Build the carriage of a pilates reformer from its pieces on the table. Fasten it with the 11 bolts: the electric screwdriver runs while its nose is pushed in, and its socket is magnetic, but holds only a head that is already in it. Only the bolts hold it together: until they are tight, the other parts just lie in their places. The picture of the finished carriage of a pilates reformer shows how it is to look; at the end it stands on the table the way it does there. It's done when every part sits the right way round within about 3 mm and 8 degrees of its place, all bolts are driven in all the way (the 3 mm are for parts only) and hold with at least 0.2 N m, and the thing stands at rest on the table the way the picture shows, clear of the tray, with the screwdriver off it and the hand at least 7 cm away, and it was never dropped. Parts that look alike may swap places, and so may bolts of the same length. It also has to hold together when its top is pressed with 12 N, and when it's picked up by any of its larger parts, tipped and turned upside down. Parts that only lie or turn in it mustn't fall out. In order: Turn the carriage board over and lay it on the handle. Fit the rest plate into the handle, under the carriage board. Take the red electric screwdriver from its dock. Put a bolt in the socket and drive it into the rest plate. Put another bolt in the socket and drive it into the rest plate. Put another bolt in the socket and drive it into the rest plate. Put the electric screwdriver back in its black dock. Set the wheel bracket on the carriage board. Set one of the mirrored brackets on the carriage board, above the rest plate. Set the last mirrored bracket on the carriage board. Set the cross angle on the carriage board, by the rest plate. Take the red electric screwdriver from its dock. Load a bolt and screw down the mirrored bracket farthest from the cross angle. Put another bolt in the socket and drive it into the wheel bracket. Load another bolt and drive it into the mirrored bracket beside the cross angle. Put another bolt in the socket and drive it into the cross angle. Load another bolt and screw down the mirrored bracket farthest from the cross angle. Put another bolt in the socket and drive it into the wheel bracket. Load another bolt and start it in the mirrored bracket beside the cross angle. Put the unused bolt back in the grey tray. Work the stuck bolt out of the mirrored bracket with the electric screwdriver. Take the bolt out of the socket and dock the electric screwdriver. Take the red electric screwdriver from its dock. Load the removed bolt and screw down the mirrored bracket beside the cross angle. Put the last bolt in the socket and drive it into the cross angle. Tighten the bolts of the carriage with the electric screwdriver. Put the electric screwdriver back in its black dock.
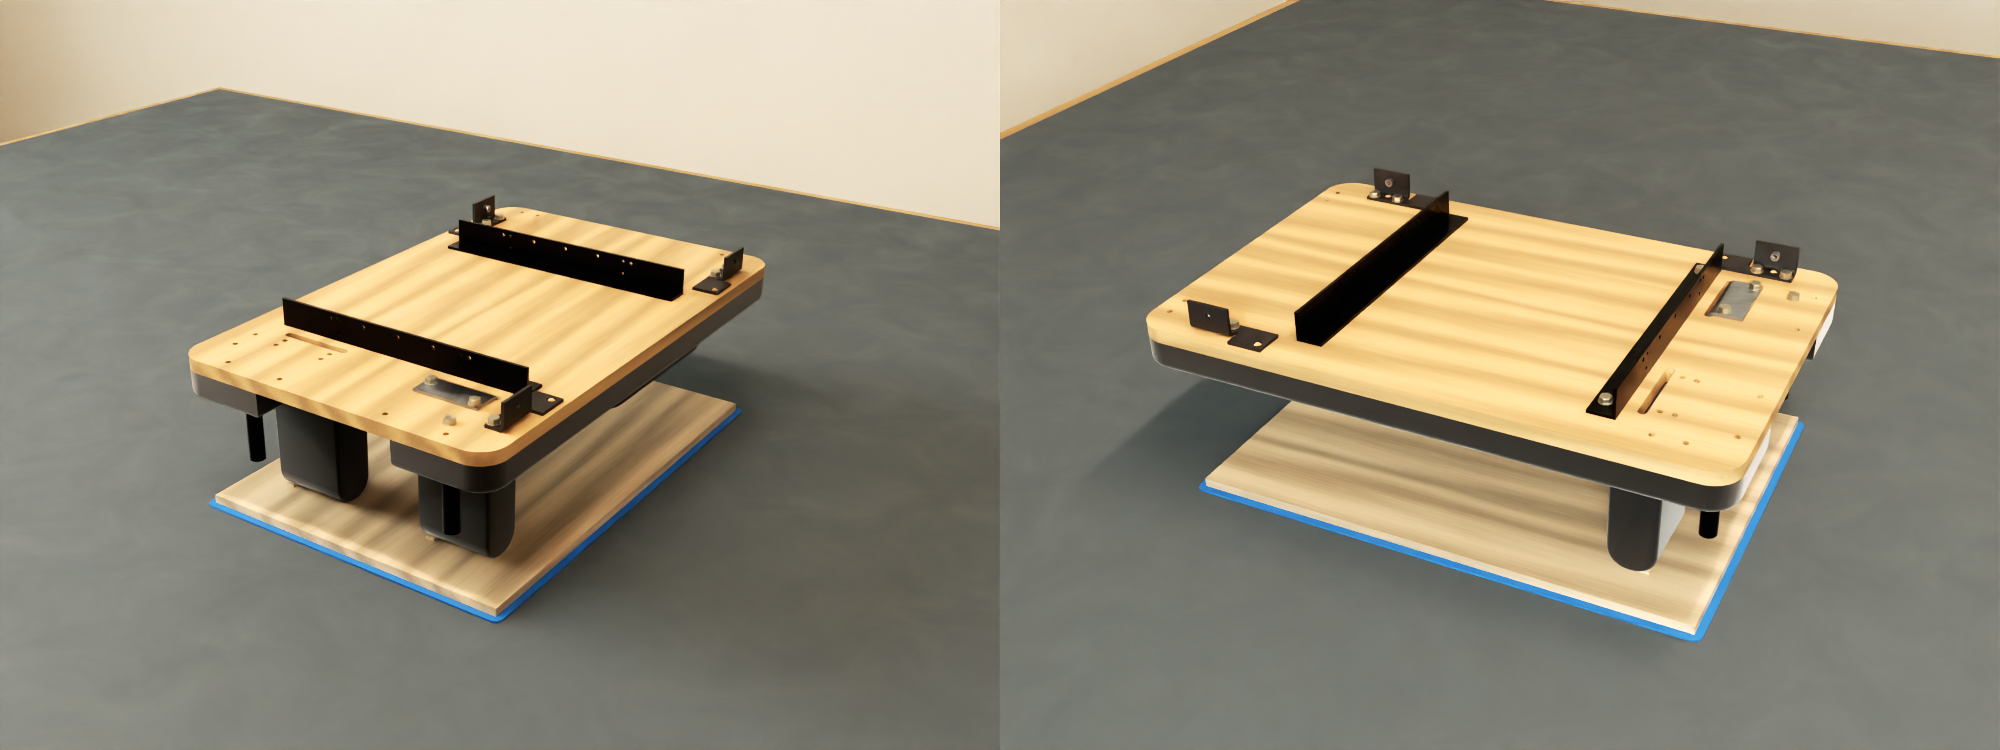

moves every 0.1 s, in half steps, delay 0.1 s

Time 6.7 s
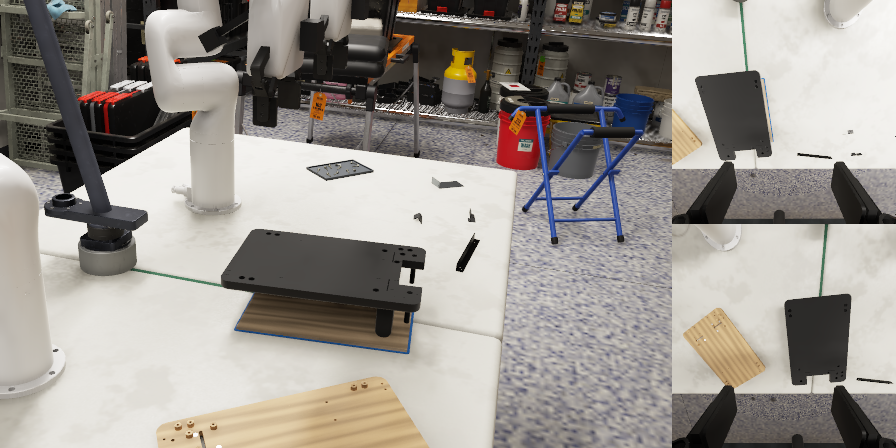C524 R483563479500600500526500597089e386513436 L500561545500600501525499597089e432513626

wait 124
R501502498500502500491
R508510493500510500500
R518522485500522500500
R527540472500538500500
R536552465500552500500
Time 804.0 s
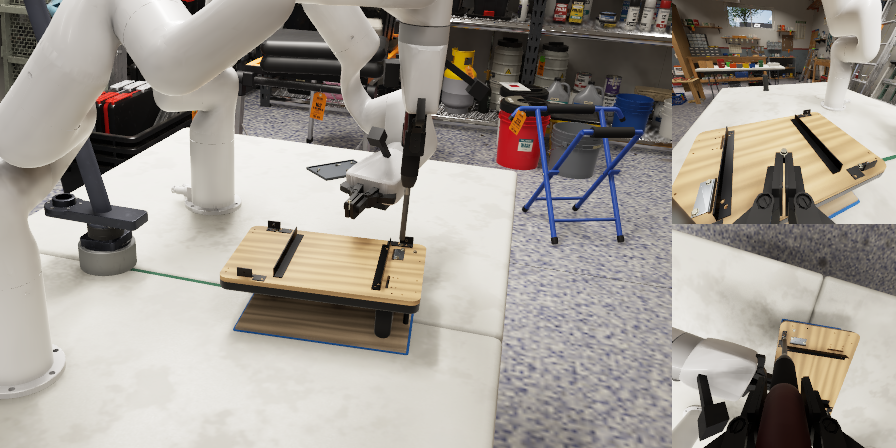C524 R533581519499600501500501400034e446532460 L512614525451519415413499549002e468528576

R478458494
R461458492
R440462489501500498500
R423464486
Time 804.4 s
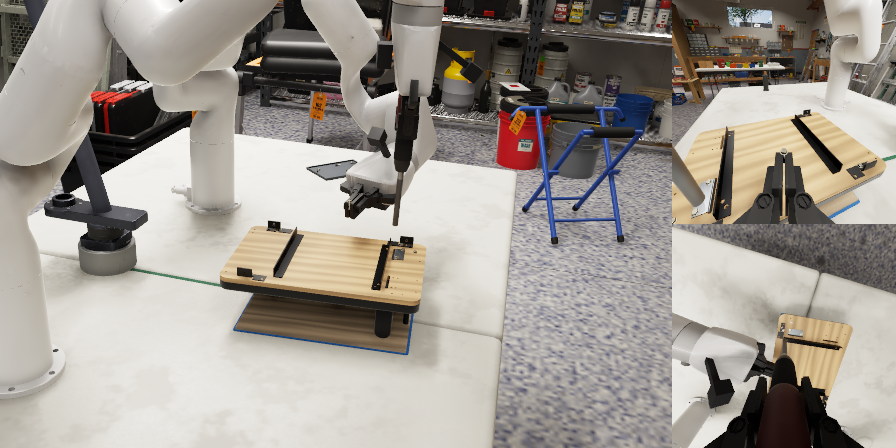C524 R527574517499600501500501400034e438525458 L512614525451519415413499550002e468528576

R417466485501500498500 L501502498
R418474486 L501504494
R433480489500500500500 L502508488
R452484491 L500508479
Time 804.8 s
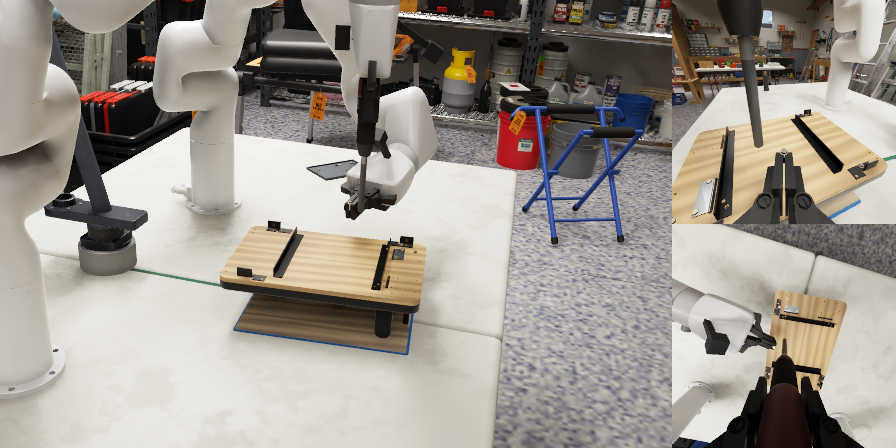C524 R509567514501600501500501400034e419515456 L512615524451519415413499550002e469528575

R471488495 L496510475
R488492498 L492508474
L490510478
L489506482
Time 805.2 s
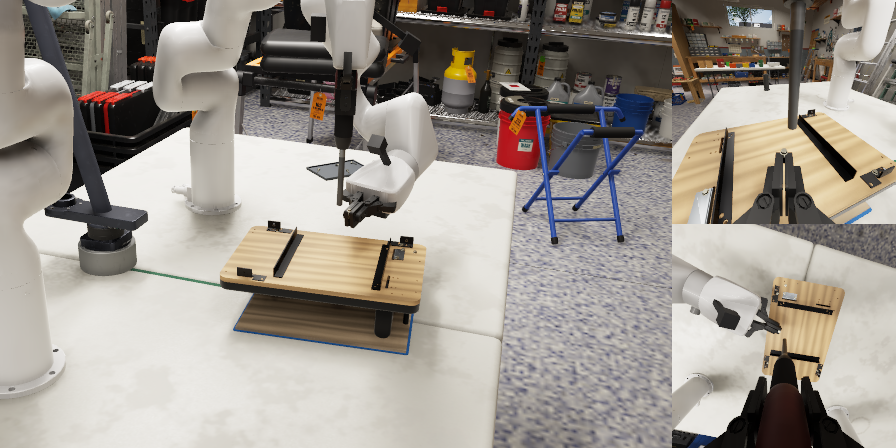C524 R505566513501600501500501400034e415514456 L511617518451519415413499550002e468529574

L493504489
L497500494
hold
hold
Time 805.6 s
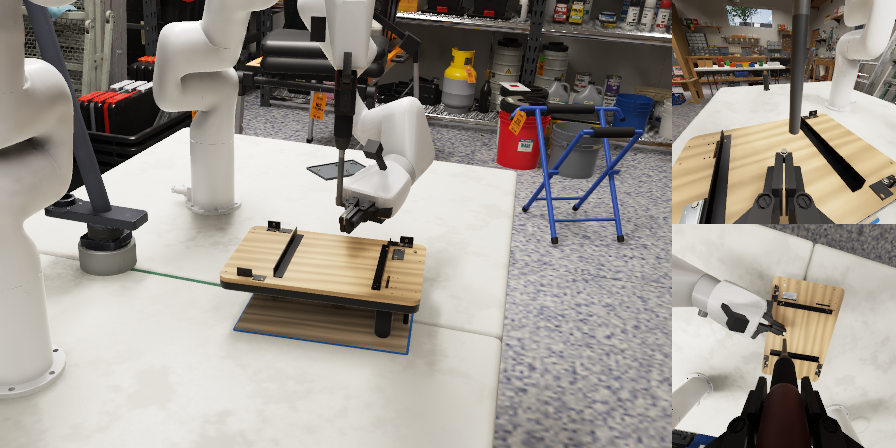C524 R505566513501600501500501400034e415514456 L510618517451519415413499550002e468529573

hold
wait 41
L499498502
L495494501
L490490501
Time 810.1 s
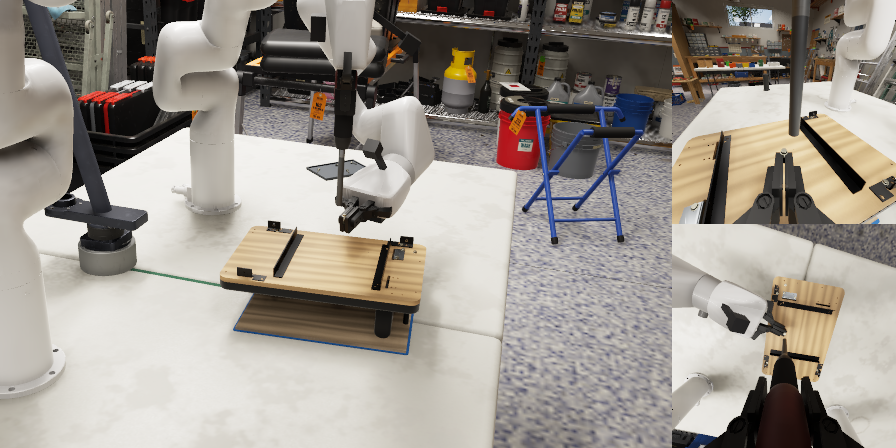C524 R505566513501600501500501400034e415514456 L509617517451519415413499549002e467528574

L488486500
L490486501
L493484501
L496490500
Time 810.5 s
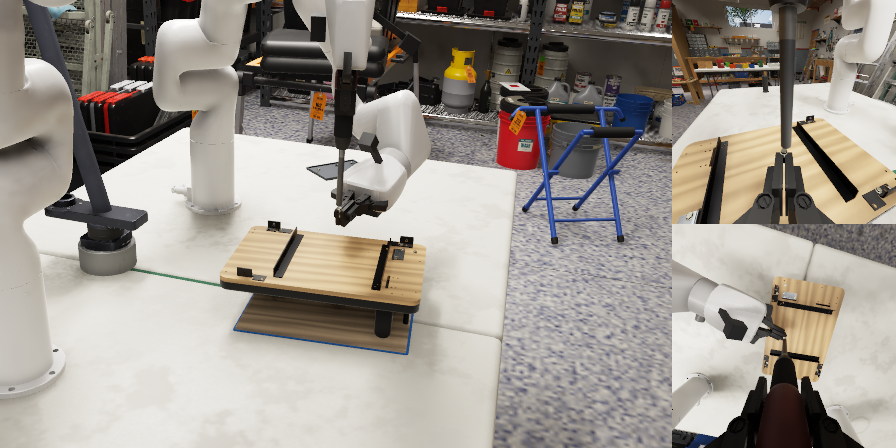C524 R505566513501600501500501400034e415514456 L507614517451519415413499549002e465526576

hold
L500498500
hold
L500498500
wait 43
L500498500
R500500500498506499500 L500496500
R498500499498522499500
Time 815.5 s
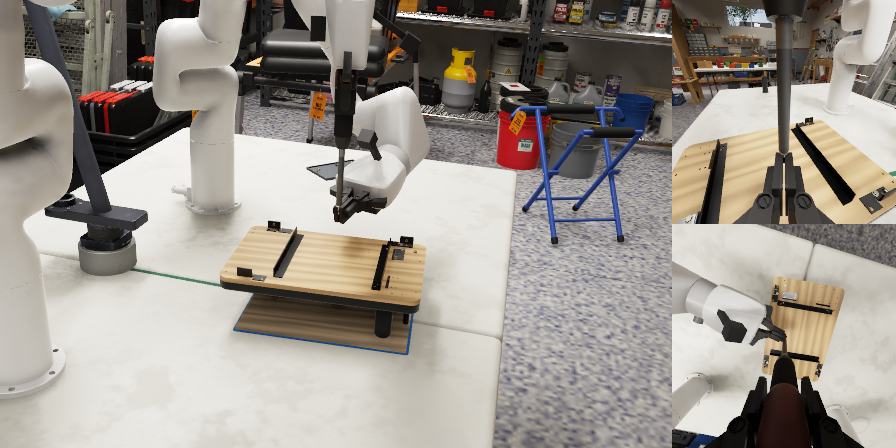C524 R505566513501600501500501400034e415514456 L507613517451519415413499549002e464525577

R498500499500536500500
R498500499500544500500
R500500500500546500500
R500500500500546500500 L500498500
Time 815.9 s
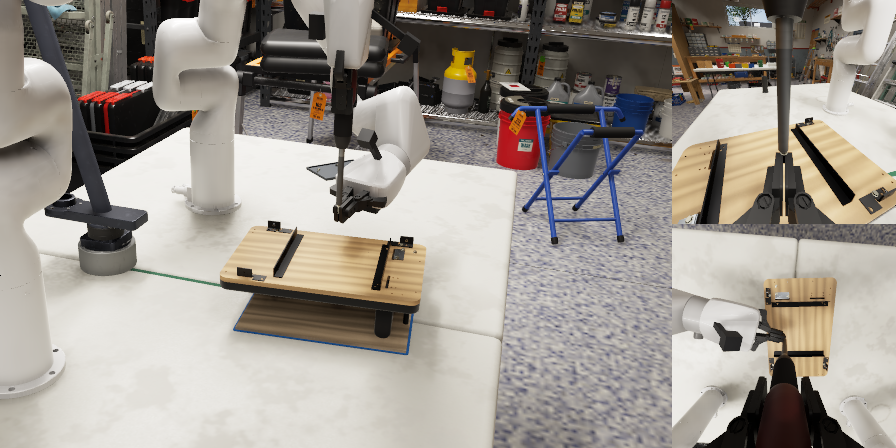C524 R504565513502600500469501405034e414514457 L507613517451519415413499550002e464525577

R498500499502546501500
R497500501500548500500
R499500502500546500500
R502500501500546500500
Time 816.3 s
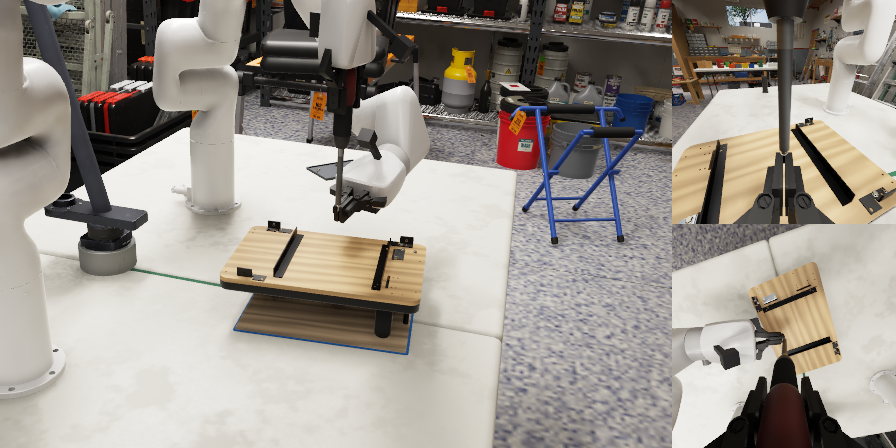C524 R504565514502600500442501419034e414514457 L507613517451519415413499550002e464525577

R502500497502546501500
R500500500500544500500
R499498502500542500500
R499498502500538500500
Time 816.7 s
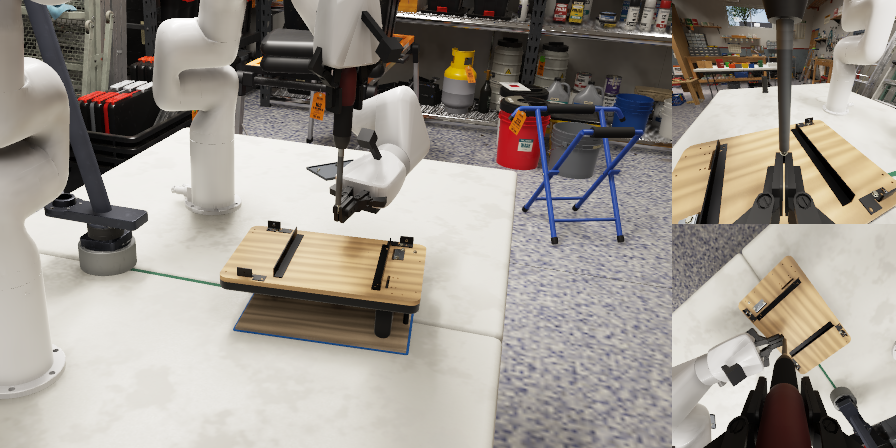C524 R504565514501600500416501445034e414514457 L507613517451519415413499550002e464525577

R501498498500530500500
R500498500500516500500
hold
hold
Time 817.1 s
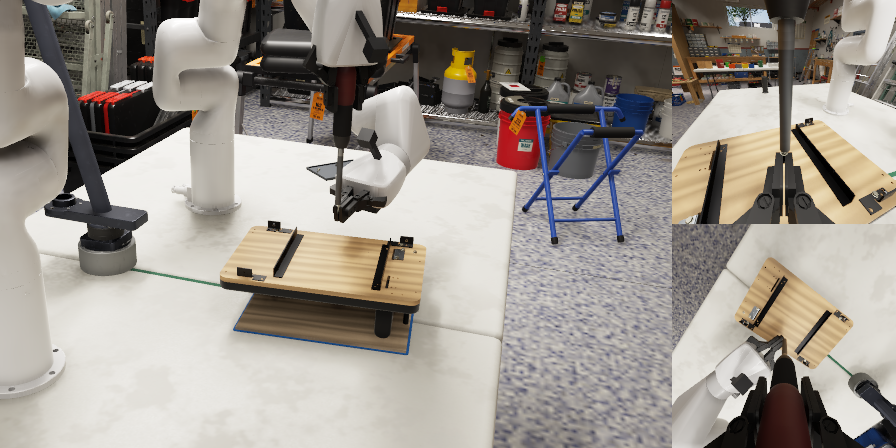C524 R504565514501600500409501458034e415514457 L507613517451519415413499550002e464525577

hold
hold
hold
hold
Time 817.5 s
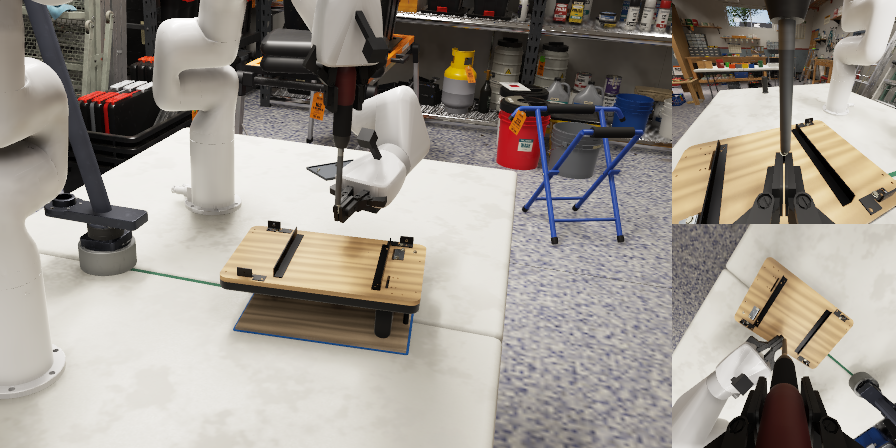C524 R504565514501600500409501458034e415514457 L507613517451519415413499549002e464525577

hold
hold
hold
hold
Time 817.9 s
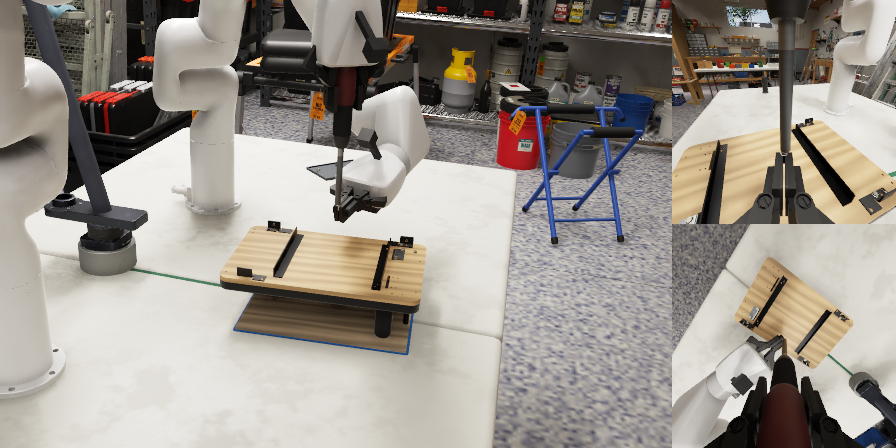C524 R504565514501600500409501458034e415514457 L507613517451519415413499549002e464525577

hold
hold
hold
hold
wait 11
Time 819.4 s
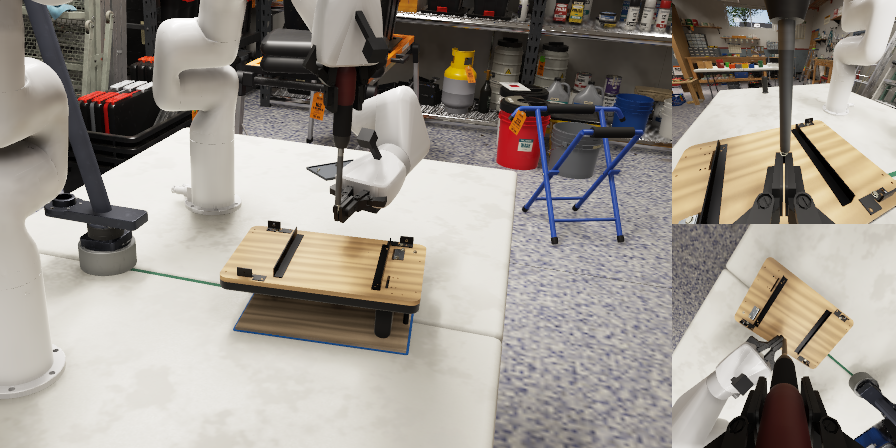C524 R504565514501600500409501458034e415514457 L507613517451519415413499549002e464525577

hold
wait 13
L498500499
L497498498
L495498497
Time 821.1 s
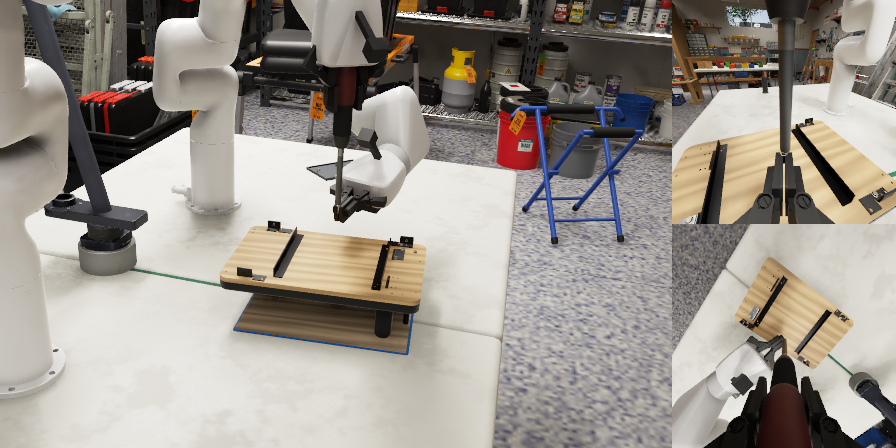C524 R504565514501600500409501458034e415514457 L507613517451519415413499549002e464525577

hold
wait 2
L502500501
hold
L502500504
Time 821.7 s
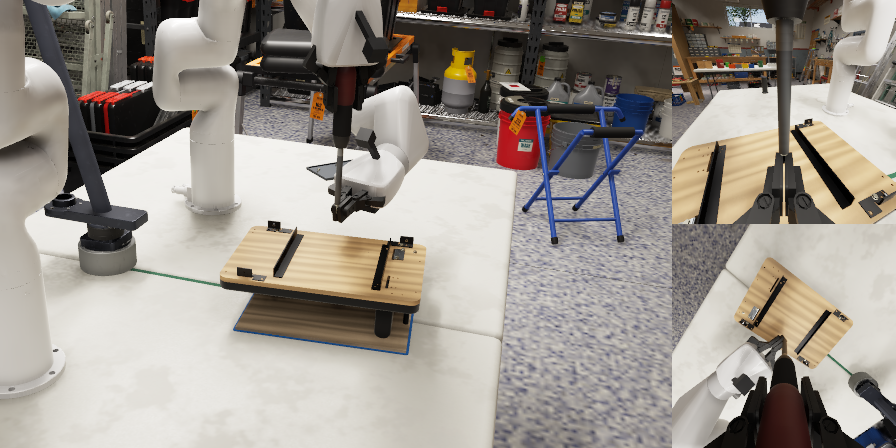C524 R504565514501600500409501458034e415514457 L507613517451519415413499549002e464525577

L502500501
L500500500
R500500500500486500500
R500498500500468500500
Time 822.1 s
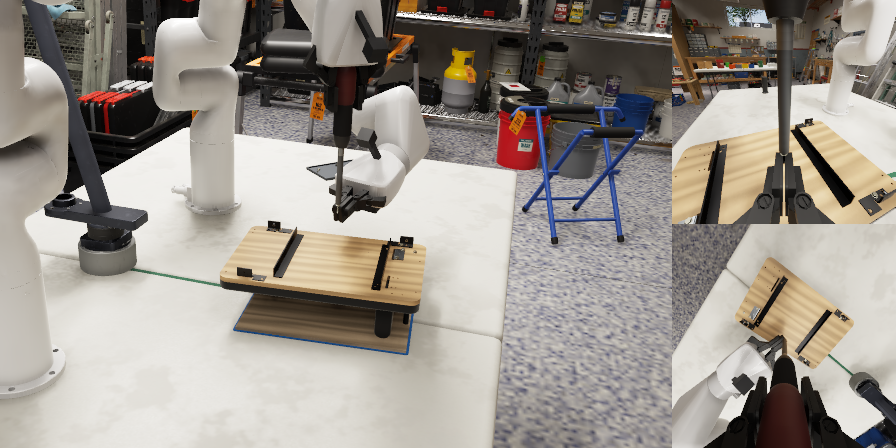C524 R504565514501600500410501457034e414514457 L507613517451519415413499549002e464525577

R500498500500458500500
R500498500500454500500
R500498500500454500500
R500498500500454500500
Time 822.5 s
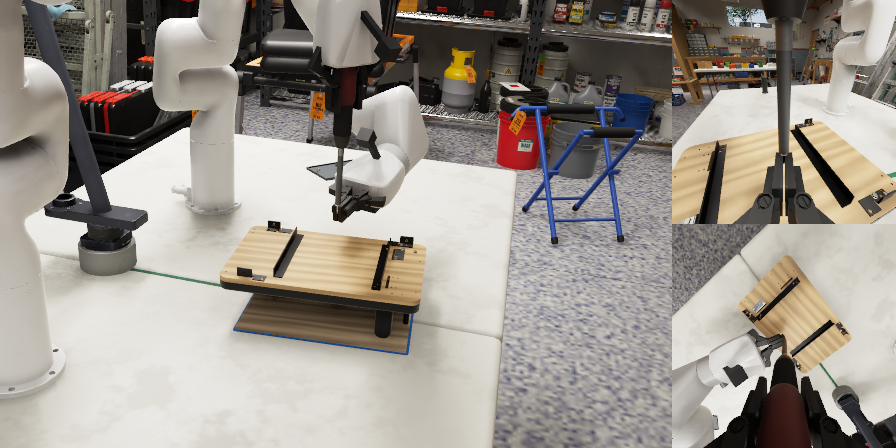C524 R504565514501600500427501431034e414514457 L507613517451519415413499549002e464525577

R500498500500454500500
R498498499500452500500
R498498499500452500500
R500498500500454500500
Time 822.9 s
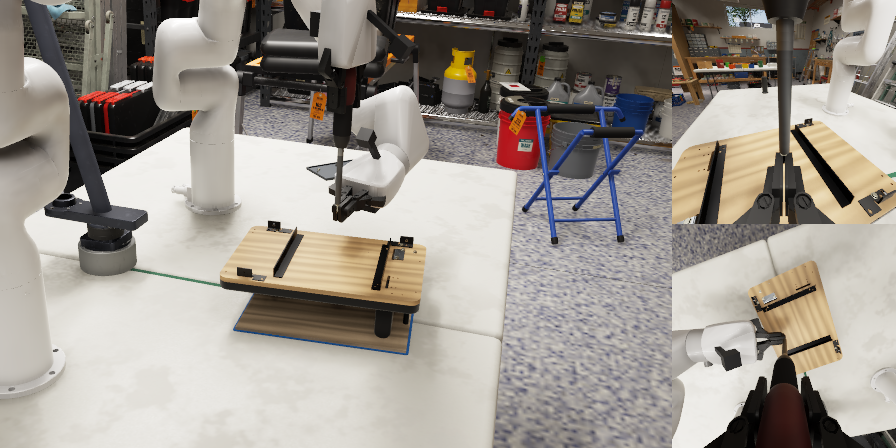C524 R504565513501600501455501411034e414514457 L507613517451519415413499550002e464525577

R500500500500456500500
R500498500500456500500
R500498500500460500500
R500498500500466500500
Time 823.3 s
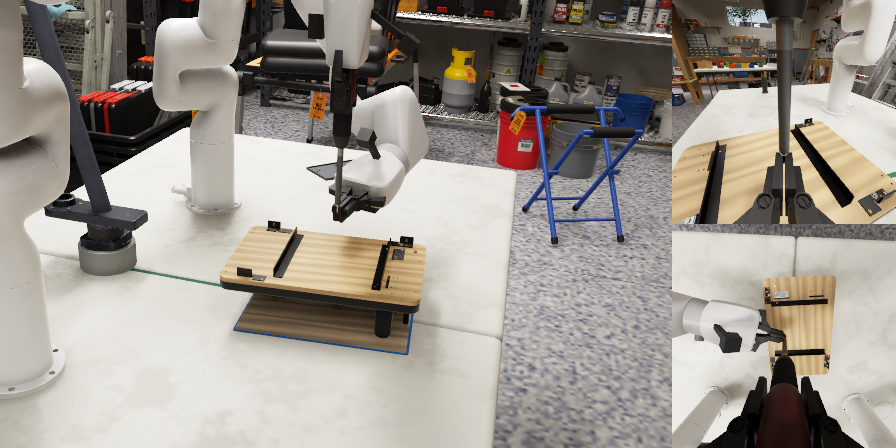C524 R504565513501600501486501401034e414514457 L507613517451519415413499549002e464525577

R501498498500478500500
R500498500
hold
hold
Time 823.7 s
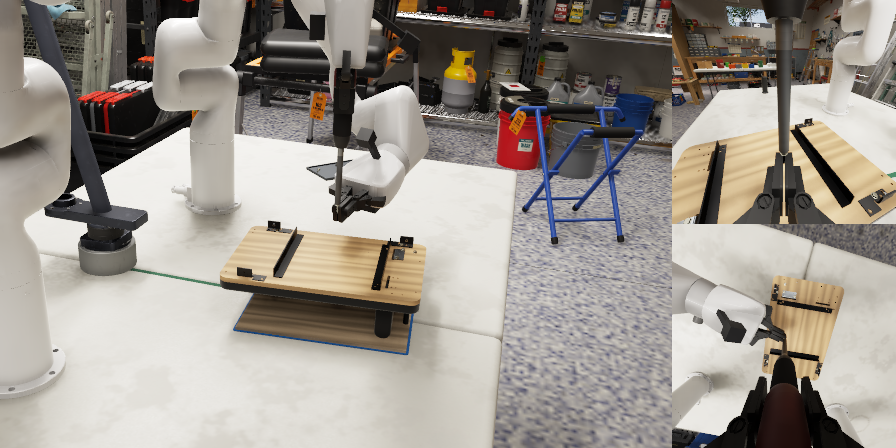C524 R504565513501600501500501400034e414514457 L507613517451519415413499550002e464525577

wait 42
L501498498
hold
hold
L500498500
hold
R500500500
hold
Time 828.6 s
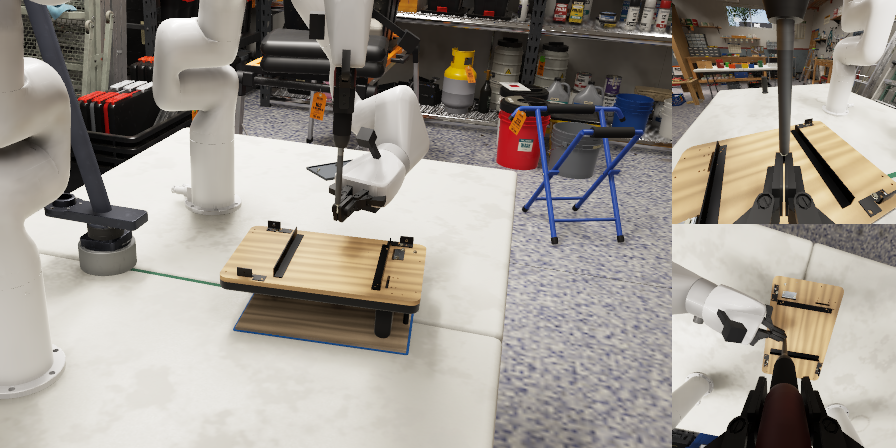C524 R504565513501600501499501400034e414514457 L507613517451519415413499550002e464525578

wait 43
L500500500
L500502500
hold
L500502500
hold
hold
hold
hold
hold
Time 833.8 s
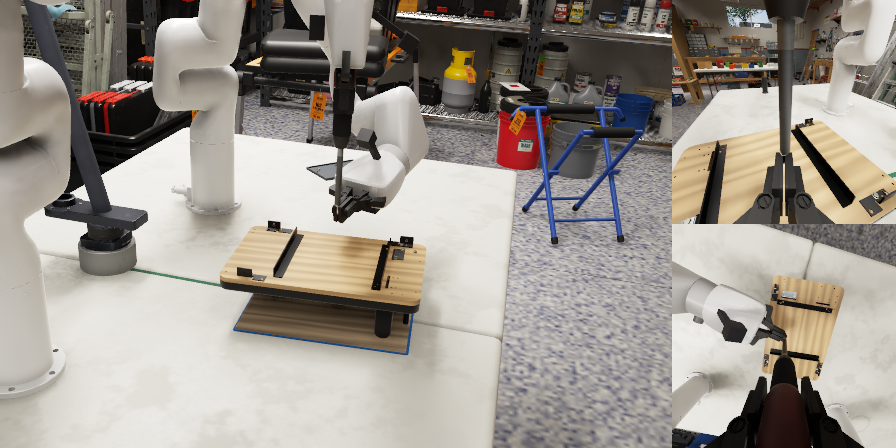C524 R504565513500600501499501400034e414514457 L507613517451519415413499549002e464525577

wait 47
L500502500
hold
hold
hold
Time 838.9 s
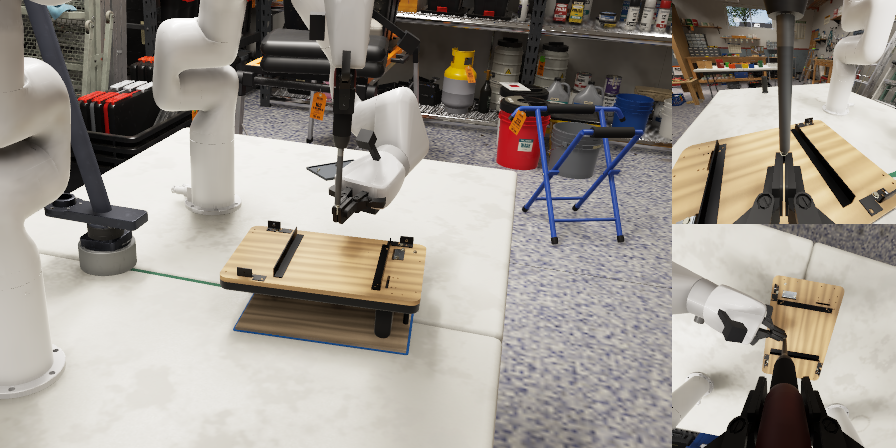C524 R504565513500600501499501400034e414514457 L507613517451519415413499549002e464525577

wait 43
L500498500
L499496502
L497496501
L497498501
hold
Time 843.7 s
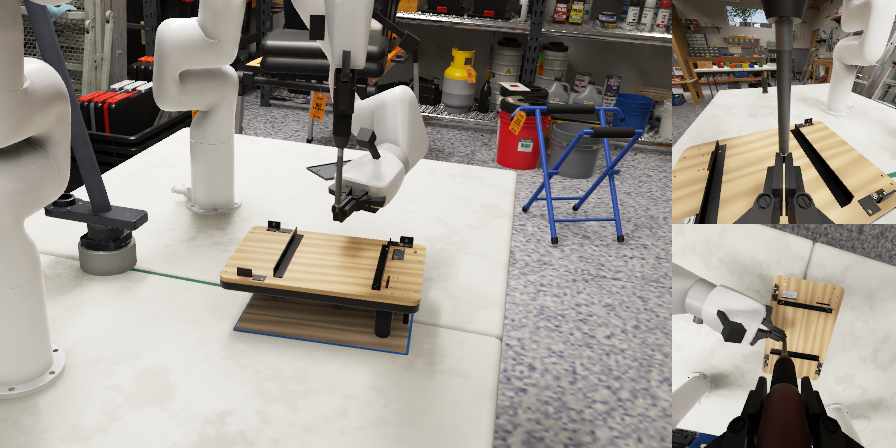C524 R504565513500600501500501400034e414514457 L506613517451519415413499549002e464524578

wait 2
L502498501
hold
R500498500498500499500 L503500502
R500500500 L502500501
L499500502
hold
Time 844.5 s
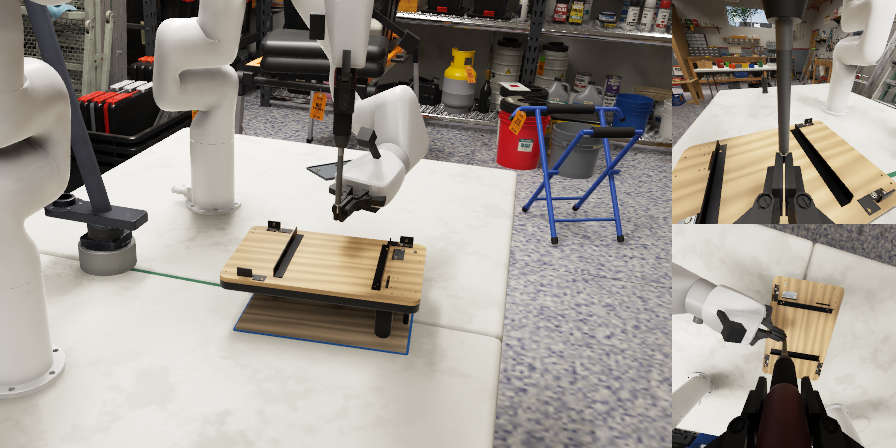C524 R504565513501600501499501400034e415514457 L507613517451519415413499549002e464524578

L497498498
hold
hold
L501498498
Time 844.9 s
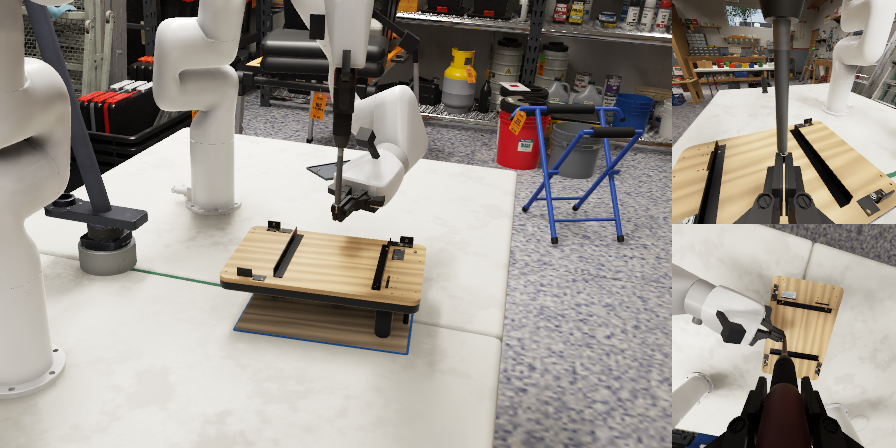C524 R504565513500600501500501400034e415514457 L506613517451519415413499549002e464524578

L502498497
hold
L503498499
Le500504491
